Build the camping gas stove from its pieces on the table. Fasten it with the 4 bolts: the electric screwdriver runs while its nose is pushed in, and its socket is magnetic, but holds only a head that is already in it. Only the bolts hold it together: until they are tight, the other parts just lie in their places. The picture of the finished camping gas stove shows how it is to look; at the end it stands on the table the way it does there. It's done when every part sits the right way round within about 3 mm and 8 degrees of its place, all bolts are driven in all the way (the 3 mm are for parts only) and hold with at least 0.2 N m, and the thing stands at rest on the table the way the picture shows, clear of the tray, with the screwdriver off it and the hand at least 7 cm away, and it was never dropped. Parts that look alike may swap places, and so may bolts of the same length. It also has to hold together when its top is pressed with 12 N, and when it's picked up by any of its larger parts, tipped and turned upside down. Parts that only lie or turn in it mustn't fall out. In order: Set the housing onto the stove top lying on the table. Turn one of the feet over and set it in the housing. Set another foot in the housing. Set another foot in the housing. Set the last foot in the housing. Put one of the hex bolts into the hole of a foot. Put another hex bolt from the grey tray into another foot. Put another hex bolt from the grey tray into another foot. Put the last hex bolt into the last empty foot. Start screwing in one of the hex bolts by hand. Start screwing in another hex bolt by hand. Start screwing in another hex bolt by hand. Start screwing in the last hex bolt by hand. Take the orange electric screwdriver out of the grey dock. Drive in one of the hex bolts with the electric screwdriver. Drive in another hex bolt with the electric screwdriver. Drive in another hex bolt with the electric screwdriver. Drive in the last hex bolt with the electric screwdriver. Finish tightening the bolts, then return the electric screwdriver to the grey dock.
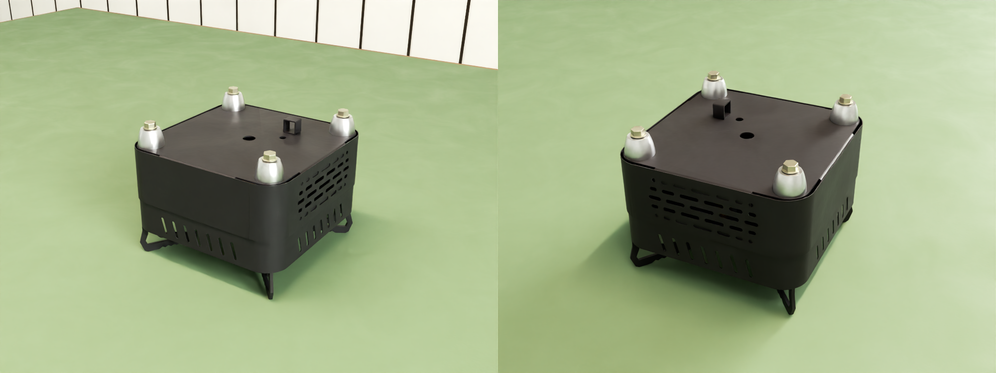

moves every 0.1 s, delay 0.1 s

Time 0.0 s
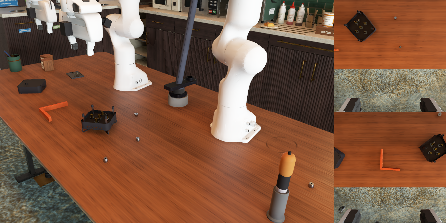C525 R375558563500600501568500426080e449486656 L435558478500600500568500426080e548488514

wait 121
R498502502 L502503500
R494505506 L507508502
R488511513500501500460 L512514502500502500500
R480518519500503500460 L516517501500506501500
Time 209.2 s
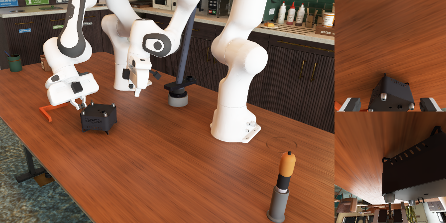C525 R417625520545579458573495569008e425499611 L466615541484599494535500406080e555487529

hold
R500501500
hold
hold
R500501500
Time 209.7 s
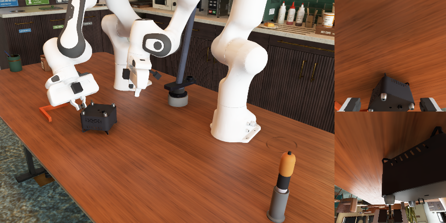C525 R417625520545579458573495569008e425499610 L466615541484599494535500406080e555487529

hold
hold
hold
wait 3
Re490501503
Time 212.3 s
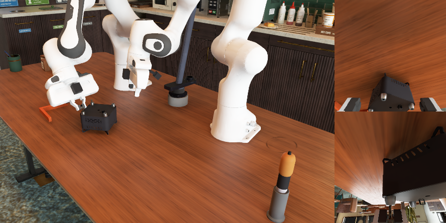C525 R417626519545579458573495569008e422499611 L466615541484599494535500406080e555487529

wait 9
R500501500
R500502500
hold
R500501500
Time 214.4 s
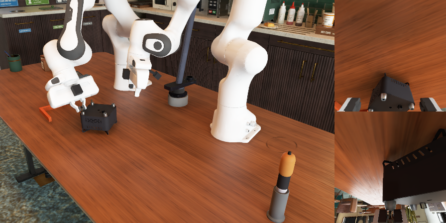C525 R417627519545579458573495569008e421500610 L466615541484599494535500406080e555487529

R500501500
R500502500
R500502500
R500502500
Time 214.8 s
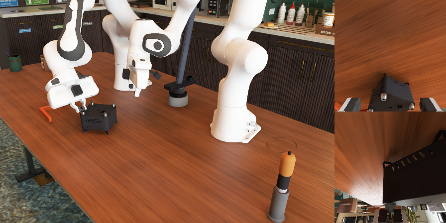C525 R416628519545579458573495569008e421501609 L466615541484599494535500406080e555487529

hold
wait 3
R500503499
hold
R501502500
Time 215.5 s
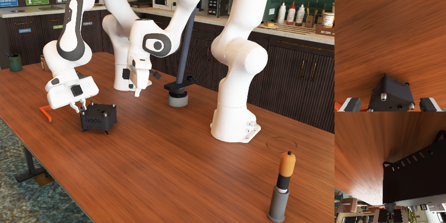C525 R416628519545579458573495569008e421501609 L466615541484599494535500406080e555487529

hold
hold
hold
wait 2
Re490502502
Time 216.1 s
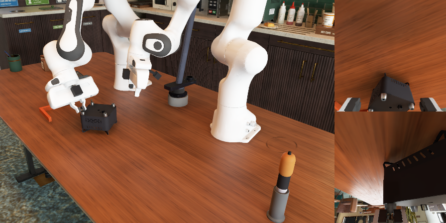C525 R416628519545579458573495569008e421501609 L466615541484599494535500406080e555487529

hold
R501502500500499500512
hold
hold
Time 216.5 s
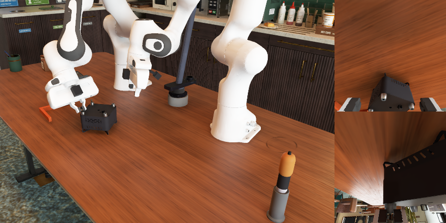C525 R416628519545579458572496569012e419501610 L466615541484599494535500406080e555487529

hold
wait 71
R499499501
R496494504
R491489508500501499495
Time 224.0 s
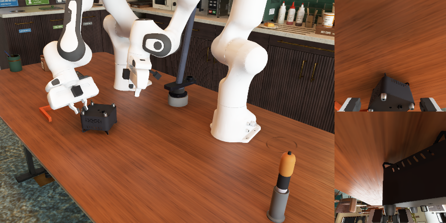C525 R416628520545579458572495569020e419501611 L466615541484599494535500406080e555487529

R482485515501502499500
R474485522502503498500
R467487527504507496500
R465492531506511493500
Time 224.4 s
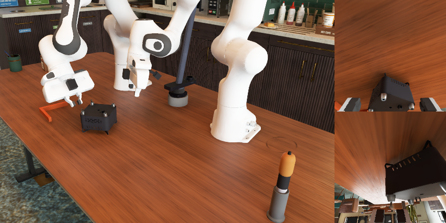C525 R408622527545579458575492566015e420496618 L466615541484599494535500406080e555487529

R467495530507513492500
R468496528508513492500
R469498527508513492500
R468499528508514491500
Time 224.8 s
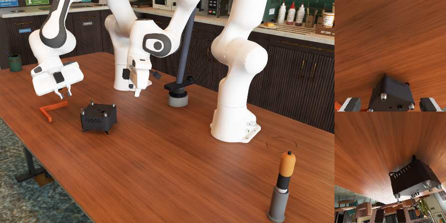C525 R395620538546578458583479551015e420494623 L466615541484599494535500406080e555487529

R468500528508514491500
R467499527508514492500
R467498527508514492500
R468497528508514492500
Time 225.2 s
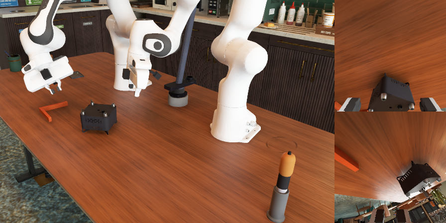C525 R381619550547577457588463529015e417494627 L466615541484599494535500406080e555487529

R470499528508514492500
R471500528508513491500
R471500528508513491500
R471499527508514492500
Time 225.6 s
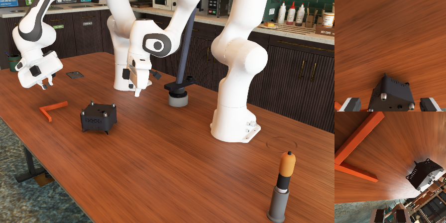C525 R366619564548576456585448502015e412495631 L466615541484599494535500406080e555487529

R472500527509514492500
R473501529509513492500
R475503531508513491500
R477503533508513491500
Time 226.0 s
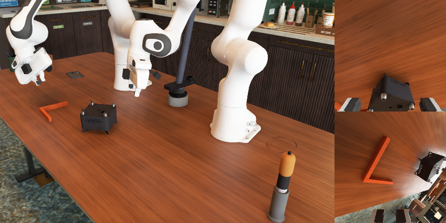C525 R354619576548576456576439477015e407496633 L466615541484599494535500406080e555487529

R479503536508513492500
R480502537508513492500
R481503538508514491500
R482503538509514491500
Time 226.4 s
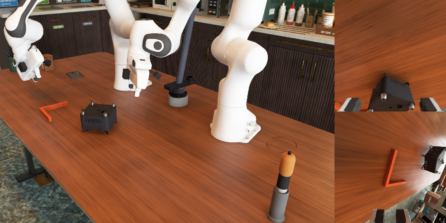C525 R345620592549575456560434455015e402498636 L466615541484599494535500406080e555487529

R486503537509513492500
R488503537508513492500
R490503538508513491500
R492505540509513491500
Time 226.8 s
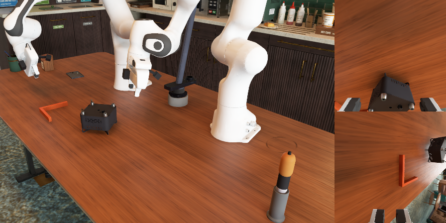C525 R340621606549575455543434438015e400499639 L466615541484599494535500406080e555487529

R495504539509513491500
R497504539508513491500
R498504540508513492500
R501506541509513491500
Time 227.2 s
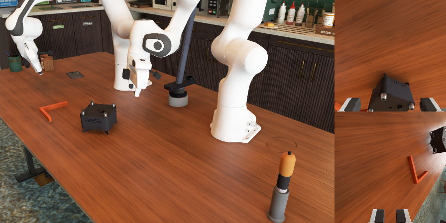C525 R337623625550573454517440422015e396501643 L466615541484599494535500406080e555487529

R503505541509513491500
R505505539509513491500
R507505539509512491500
R509506539509512491500
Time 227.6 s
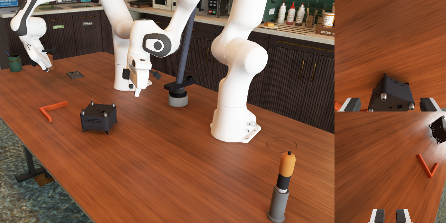C525 R338625643551573454493451413015e394502647 L466615541484599494535500406080e555487529

R509505540509513491500
R508504541509513491500
R509504539509512491500
R510504538509512491500
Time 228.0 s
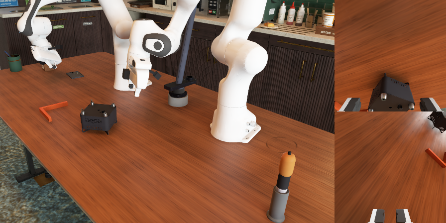C525 R342627658551572454472463411015e392503649 L466615541484599494535500406080e555487529

R510505538509513491500
R509507539509513491500
R510508539509512491500
R511508540509512491500e487512506
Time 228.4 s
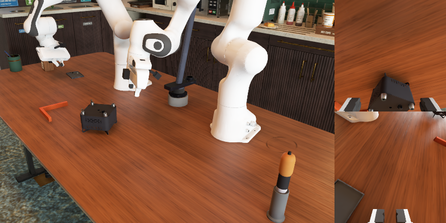C525 R346629675552572454451481415015e389506653 L466615541484599494535500406080e555487529

R512510543508511492500
R512512544507509493500
R511512539504506496500
R509510530502503498500
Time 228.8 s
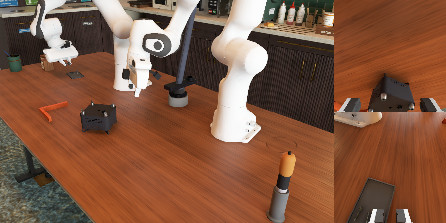C525 R351634695553571453435499424015e382514658 L466615541484599494535500406080e555487529

R505509520
R502508510
R501505504
hold
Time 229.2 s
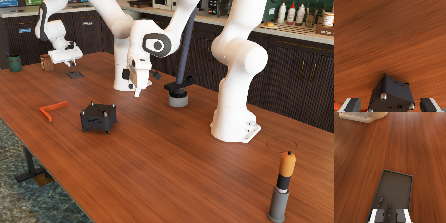C525 R353638703553571453434500425015e379517661 L466615541484599494535500406080e555487529

hold
hold
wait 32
R500503500
R500507500
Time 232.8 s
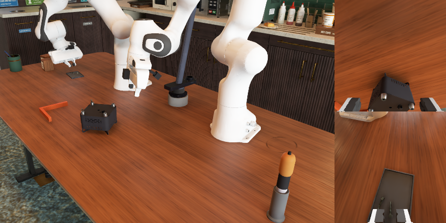C525 R353638703553571453434500425015e379517661 L466615541484599494535500406080e555487529

R500511500
R500513500
R500513500
R500512500
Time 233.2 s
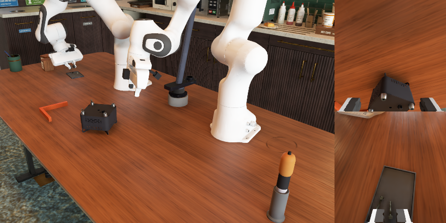C525 R353643703553571453434500425015e377520662 L466615541484599494535500406080e555487529

R499509501
R500507501
R500505501
R501504500
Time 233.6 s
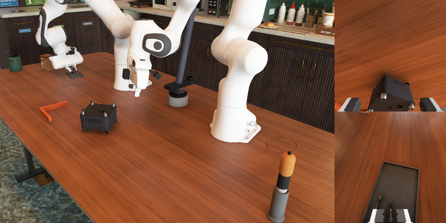C525 R353646703553571453434500425015e375522662 L466615541484599494535500406080e555487529

R501503500
R500502500
R500502500
hold
